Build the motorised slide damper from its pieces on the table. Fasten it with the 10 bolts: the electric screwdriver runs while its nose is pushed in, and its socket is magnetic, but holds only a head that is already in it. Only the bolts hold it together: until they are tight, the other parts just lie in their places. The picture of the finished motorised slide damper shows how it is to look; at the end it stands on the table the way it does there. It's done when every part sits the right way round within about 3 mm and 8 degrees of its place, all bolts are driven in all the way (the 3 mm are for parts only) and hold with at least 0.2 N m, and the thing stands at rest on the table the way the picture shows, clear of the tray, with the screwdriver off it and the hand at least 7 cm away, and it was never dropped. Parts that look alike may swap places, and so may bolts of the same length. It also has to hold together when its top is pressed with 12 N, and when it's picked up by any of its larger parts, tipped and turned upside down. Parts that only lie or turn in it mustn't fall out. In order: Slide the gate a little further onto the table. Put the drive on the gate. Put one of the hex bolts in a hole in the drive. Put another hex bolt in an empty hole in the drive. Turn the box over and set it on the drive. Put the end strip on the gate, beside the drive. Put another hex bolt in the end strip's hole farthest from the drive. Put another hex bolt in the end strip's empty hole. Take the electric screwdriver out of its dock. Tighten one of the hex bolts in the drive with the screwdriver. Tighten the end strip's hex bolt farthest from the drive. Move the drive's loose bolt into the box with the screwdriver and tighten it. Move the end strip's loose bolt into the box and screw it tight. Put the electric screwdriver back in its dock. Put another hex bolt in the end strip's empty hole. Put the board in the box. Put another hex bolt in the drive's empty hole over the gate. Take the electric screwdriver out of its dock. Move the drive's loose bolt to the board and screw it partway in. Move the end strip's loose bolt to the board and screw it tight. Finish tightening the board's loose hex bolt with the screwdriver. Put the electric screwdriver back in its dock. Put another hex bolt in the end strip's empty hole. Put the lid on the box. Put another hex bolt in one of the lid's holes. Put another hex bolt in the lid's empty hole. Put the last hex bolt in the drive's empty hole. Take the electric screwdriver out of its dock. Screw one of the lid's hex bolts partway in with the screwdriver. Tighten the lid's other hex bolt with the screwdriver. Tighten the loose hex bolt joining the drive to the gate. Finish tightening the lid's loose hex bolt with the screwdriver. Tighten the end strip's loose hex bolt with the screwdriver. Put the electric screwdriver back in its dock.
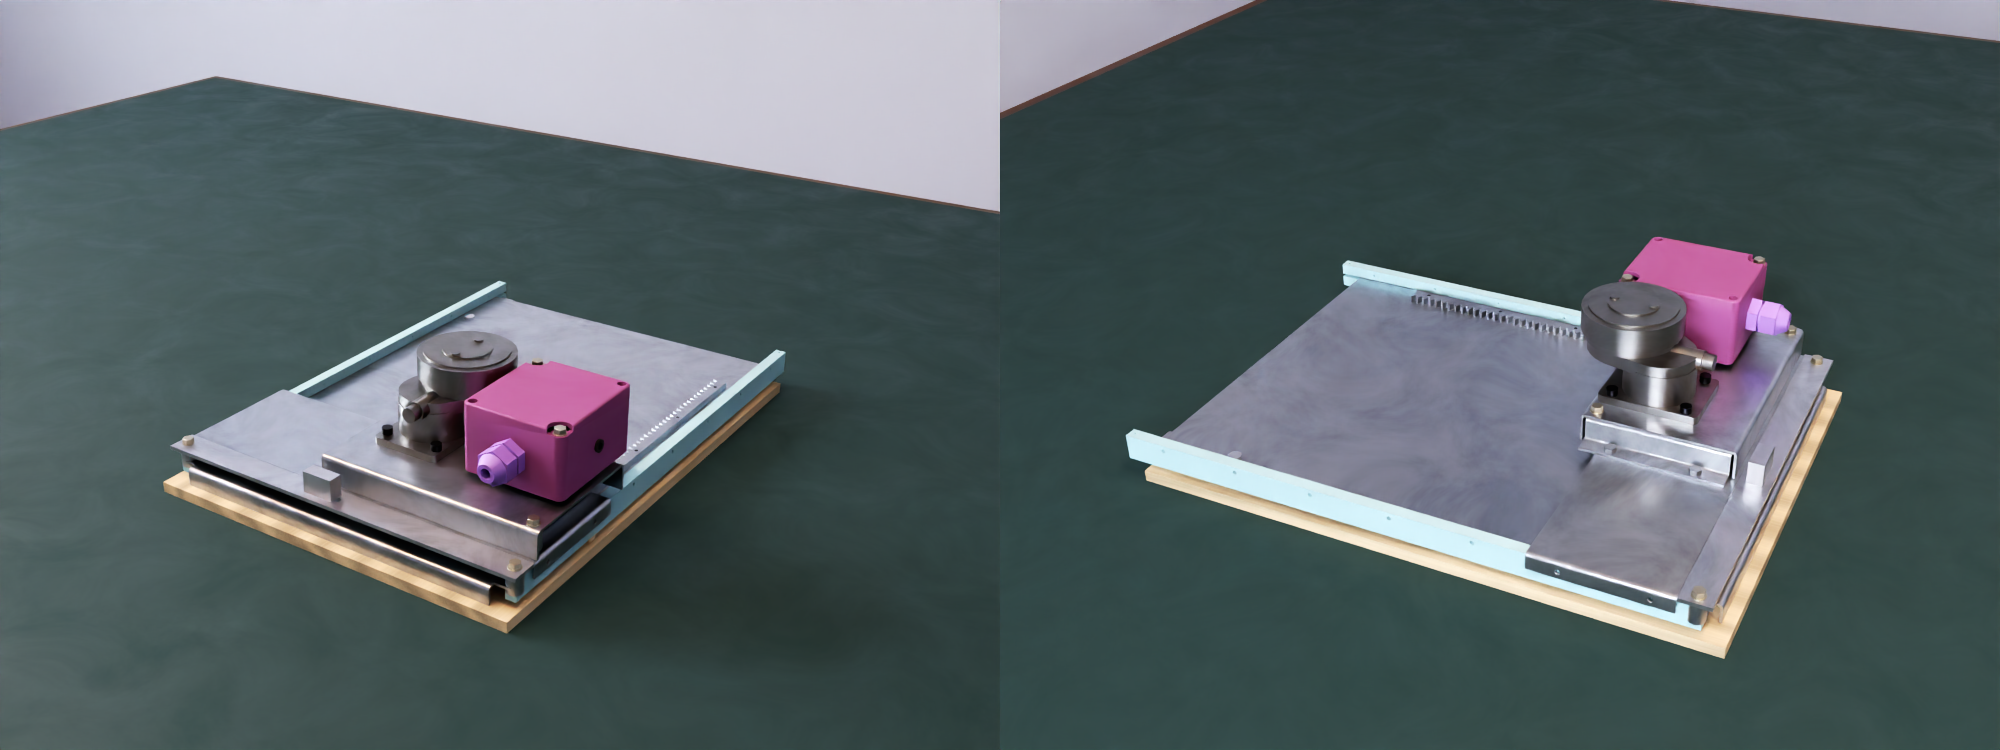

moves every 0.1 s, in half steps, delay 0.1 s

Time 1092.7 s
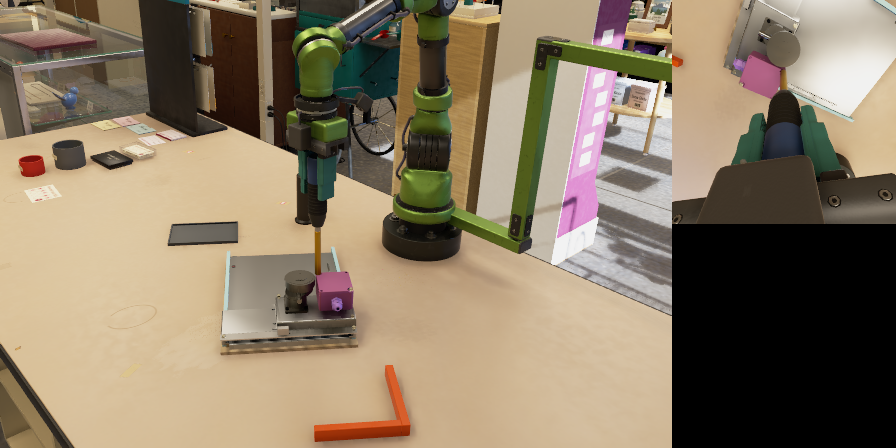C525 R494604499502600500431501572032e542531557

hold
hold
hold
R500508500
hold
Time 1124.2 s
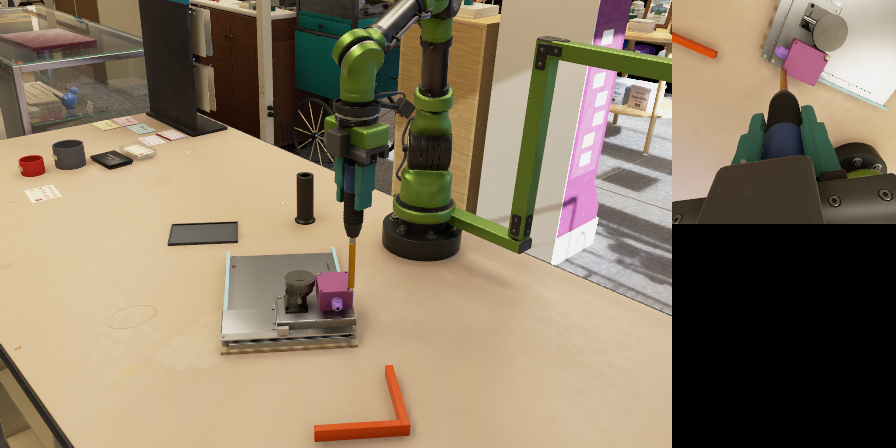C525 R508602487500600500433500574032e544531554

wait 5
R500500500
R500502500
R501504502
hold
R500500500
hold
hold
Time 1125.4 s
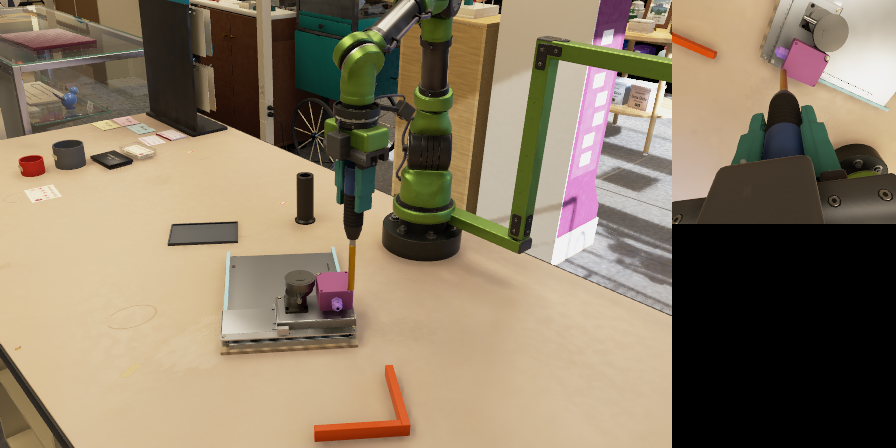C525 R508603487500600500433500574032e544531554

R500500500
hold
R500502500
R500504500
R500508500
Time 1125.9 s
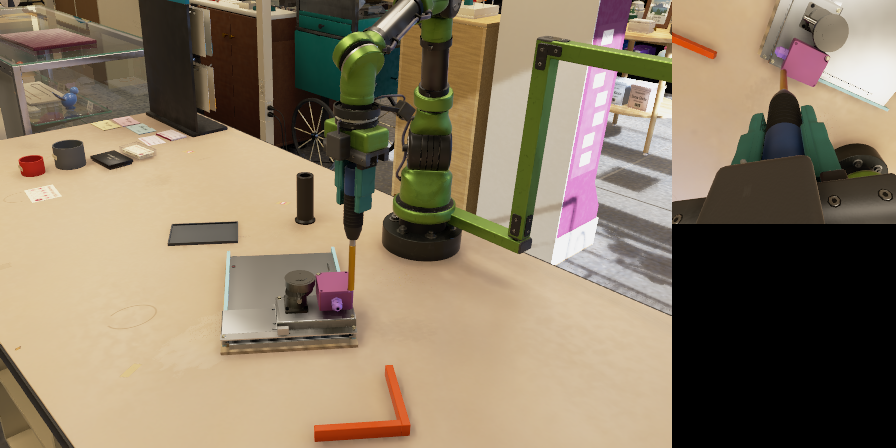C525 R508604487500600500433500574032e544531554

hold
hold
hold
hold
hold
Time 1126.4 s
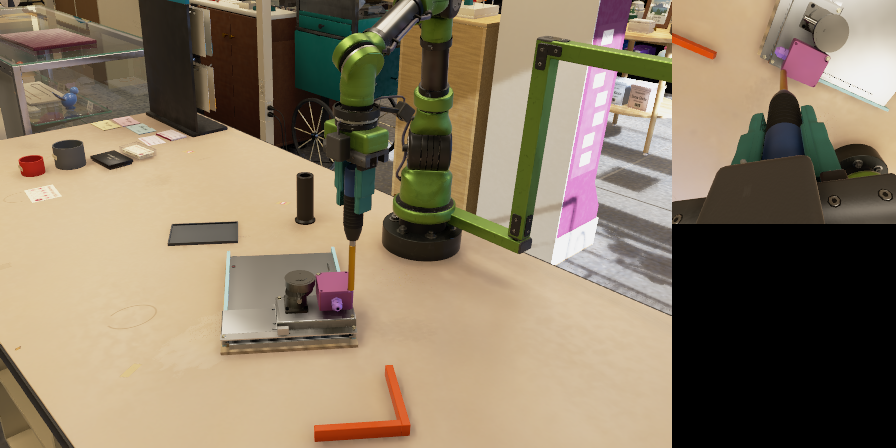C525 R508604487500600500433500574032e544531554

R500506500
hold
hold
hold
R501506502
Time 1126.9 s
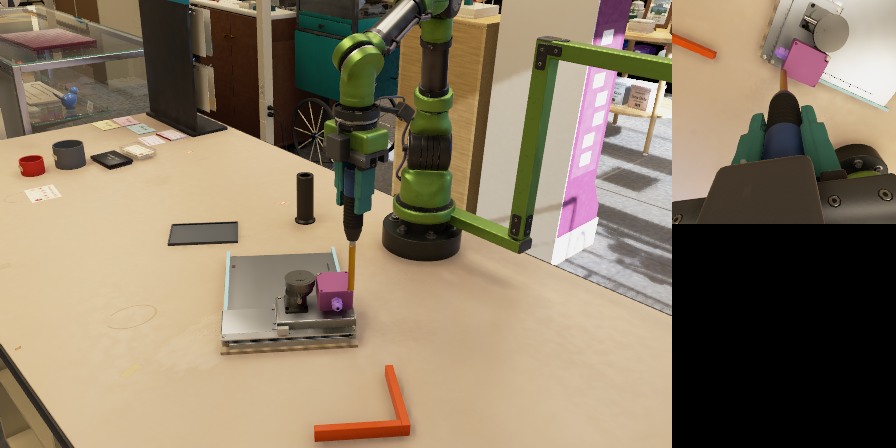C525 R508604487500600500433500574032e544531554

hold
R500506500
hold
hold
R500506500
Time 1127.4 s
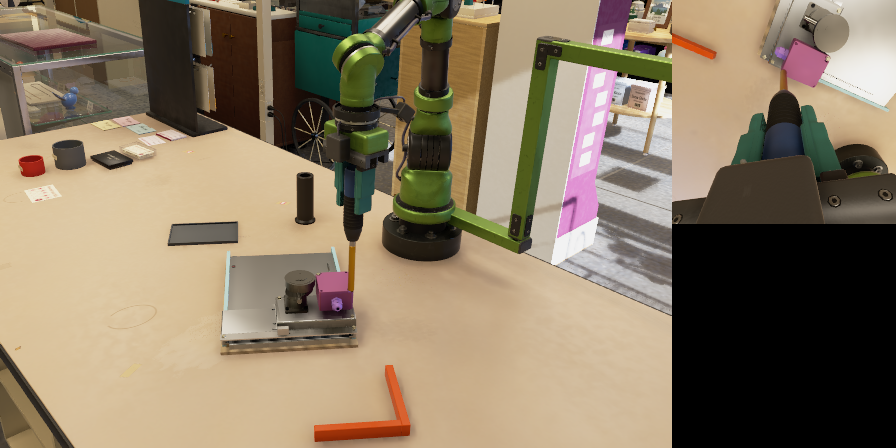C525 R508604487500600500433500574032e544531554

hold
R500508500
hold
hold
hold
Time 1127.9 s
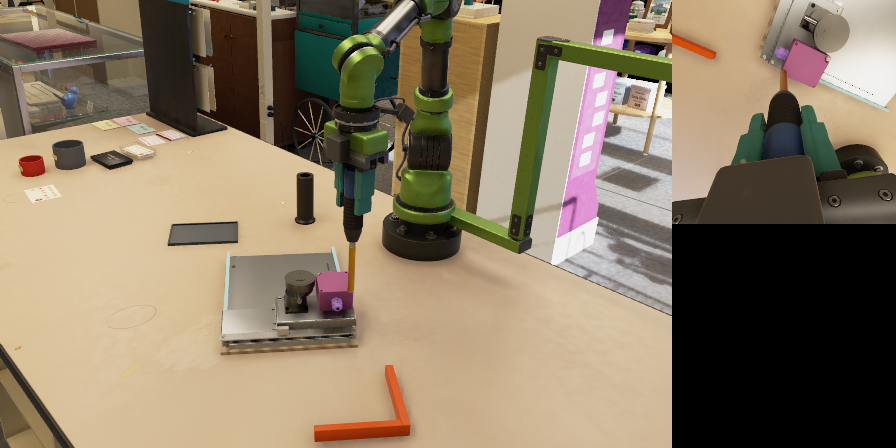C525 R508604487500600500433500574032e544531554

hold
hold
R500506500
hold
R500508500
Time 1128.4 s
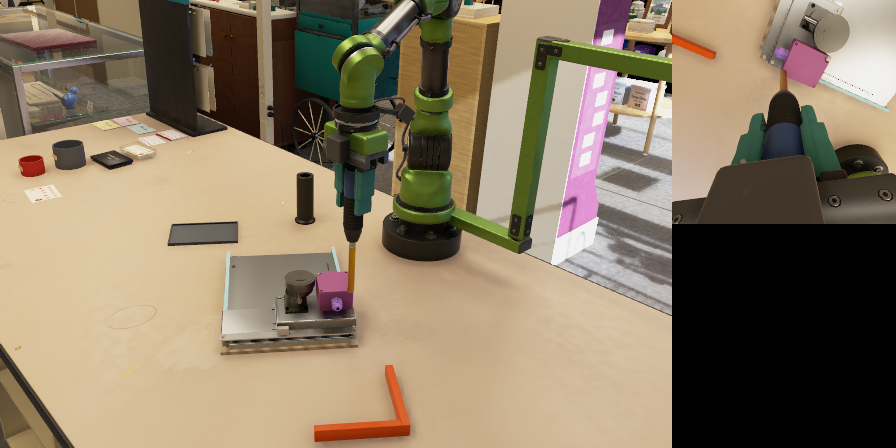C525 R508605487500600500433500574032e544532554

hold
hold
hold
hold
hold
